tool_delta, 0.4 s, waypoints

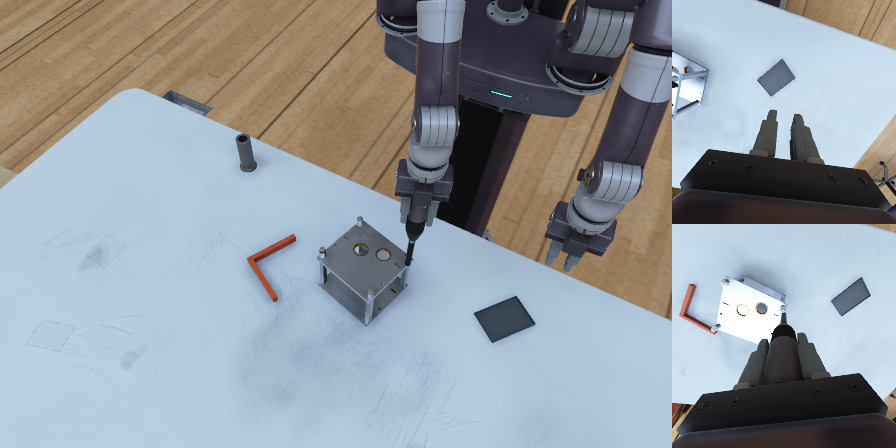R 151 806 593, -1 100 -6, 99 0 -16, 38. L 402 814 501, 0 100 0, 90 0 -43, 22. Base. Camera 1863, 0 81 58, 100 0 0

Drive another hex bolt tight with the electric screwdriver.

R503500499500503500462 L500500500500500500500 B500500500
